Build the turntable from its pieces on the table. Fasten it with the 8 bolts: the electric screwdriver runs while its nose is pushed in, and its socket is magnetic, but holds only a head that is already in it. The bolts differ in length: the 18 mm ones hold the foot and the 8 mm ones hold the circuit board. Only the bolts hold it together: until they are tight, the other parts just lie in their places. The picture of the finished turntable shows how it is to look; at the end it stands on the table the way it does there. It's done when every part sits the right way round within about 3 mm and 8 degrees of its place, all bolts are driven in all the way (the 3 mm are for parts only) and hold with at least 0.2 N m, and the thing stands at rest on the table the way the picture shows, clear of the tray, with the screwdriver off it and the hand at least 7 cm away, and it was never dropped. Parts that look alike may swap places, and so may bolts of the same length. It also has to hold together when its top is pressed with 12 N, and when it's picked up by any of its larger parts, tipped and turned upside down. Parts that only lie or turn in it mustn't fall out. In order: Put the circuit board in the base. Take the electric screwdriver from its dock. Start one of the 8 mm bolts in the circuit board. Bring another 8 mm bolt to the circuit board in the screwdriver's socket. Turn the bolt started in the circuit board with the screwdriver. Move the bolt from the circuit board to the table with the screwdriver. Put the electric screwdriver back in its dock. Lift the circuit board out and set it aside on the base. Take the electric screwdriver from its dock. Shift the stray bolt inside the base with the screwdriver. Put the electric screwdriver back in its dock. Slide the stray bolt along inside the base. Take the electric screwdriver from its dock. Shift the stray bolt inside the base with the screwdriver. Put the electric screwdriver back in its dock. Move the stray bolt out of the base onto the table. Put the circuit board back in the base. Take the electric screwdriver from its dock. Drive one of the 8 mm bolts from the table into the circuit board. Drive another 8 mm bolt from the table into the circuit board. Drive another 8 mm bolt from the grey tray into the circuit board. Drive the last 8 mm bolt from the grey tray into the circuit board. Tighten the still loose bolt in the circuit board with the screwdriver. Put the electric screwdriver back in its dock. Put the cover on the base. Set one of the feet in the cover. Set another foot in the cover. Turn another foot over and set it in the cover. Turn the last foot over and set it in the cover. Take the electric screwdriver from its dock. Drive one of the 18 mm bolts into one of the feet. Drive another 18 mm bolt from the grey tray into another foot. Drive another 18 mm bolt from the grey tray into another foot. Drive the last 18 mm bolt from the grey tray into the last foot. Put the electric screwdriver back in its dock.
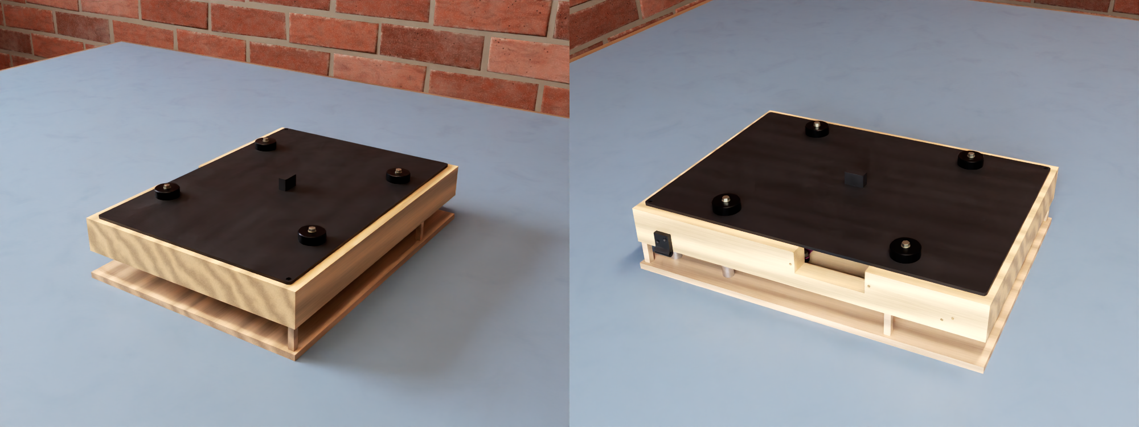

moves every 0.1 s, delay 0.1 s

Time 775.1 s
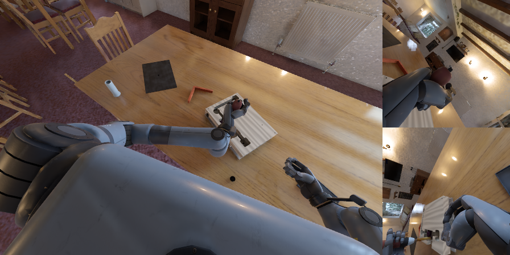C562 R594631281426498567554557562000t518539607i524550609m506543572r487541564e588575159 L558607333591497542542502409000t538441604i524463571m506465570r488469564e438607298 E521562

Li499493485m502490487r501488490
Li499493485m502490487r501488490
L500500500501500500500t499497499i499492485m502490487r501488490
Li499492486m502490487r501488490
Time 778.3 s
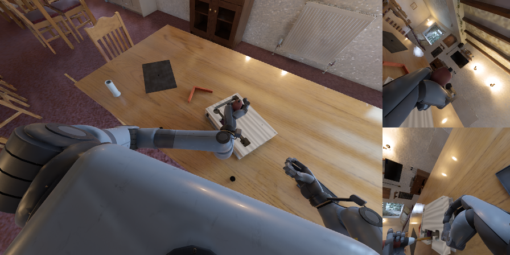C562 R594631281426498567554557562000t518539607i524550609m506543572r487541564e588575159 L557607334587497549549503413000t539441605i524463571m506465570r488468564e441609296 E521562

Li499493485m502490487r501488490
Li499493485m502490487r501488490
Li499493485m502490487r501488490
Li499493485m502490487r501488490
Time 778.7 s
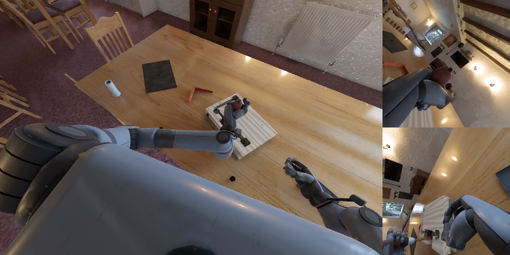C562 R594631281426498567554557562000t518539607i524550609m506543572r487541564e588575159 L557607334587497549549503413000t539441605i524463571m506465570r488468564e441609296 E521562

Li499493485m502490487r501488490
Li499493485m502490487r501488490
Li499493485m502490487r501488490
Li499493485m502490487r501488490
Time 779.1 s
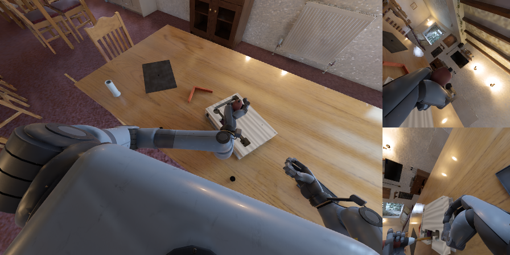C562 R594631281426498567554557562000t518539607i524550609m506543572r487541564e588575159 L557607334587497549549503413000t539441605i524463571m506465570r488468564e441609296 E521562

Li499493485m502490487r501488490
L500499500i499493485m502490487r501488490
L500497500i499493485m502490487r501488490
L500495499i499493485m502490487r501488490
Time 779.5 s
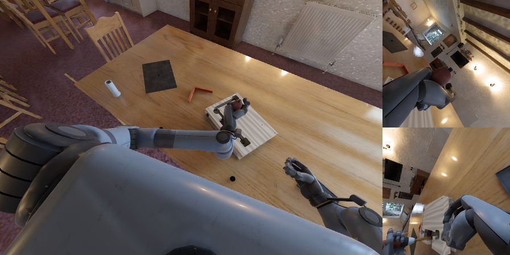C562 R594631281426498567554557562000t518539607i524550609m506543572r487541564e588575159 L557607334587497549549503413000t539441605i524463571m506465570r488468564e441609296 E521562

L500493498500503500500i499492485m502490487r501488490
L500493496500507500500i499492485m502490487r501488490
L501494495500511500500i499493485m502490487r501488490
L502496494500515501500i499493485m502490487r501488490e483486516
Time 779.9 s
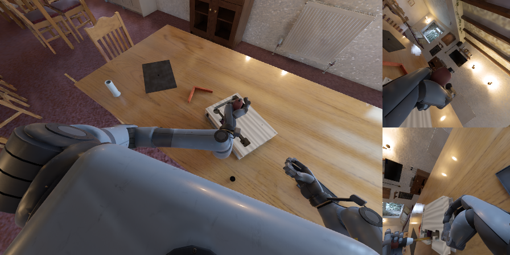C562 R594631281426498567554557562000t518539607i524550609m506543572r487541564e588575159 L557605333590496543543503410000t539441605i524463571m506465570r488468565e437607299 E521562

L502497493500518501500i499493485m502490487r501488490
L501498492500519501500i499492485m502490487r501488490
L501498491500519501500i499492485m502490487r501488490
L500499491499519501500i499493485m502490487r501488490
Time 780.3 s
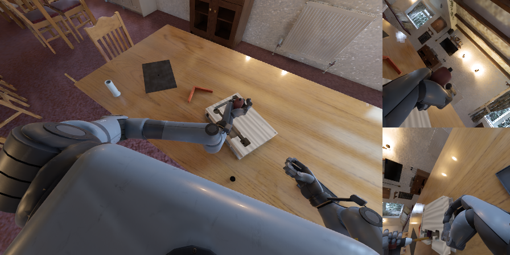C562 R594631281426498567554557562000t518539607i524550609m506543572r487541564e588575159 L559604329598497518518503402000t539441605i524463571m506465570r488468565e429600305 E521562

L499499492500519501500i499493485m502490487r501488490
L498499492500519501500i499493485m502490487r501488490
L498499492500519501500i499493485m502490487r501488490
L498499492500519500500i499493485m502490487r501488490e489482509
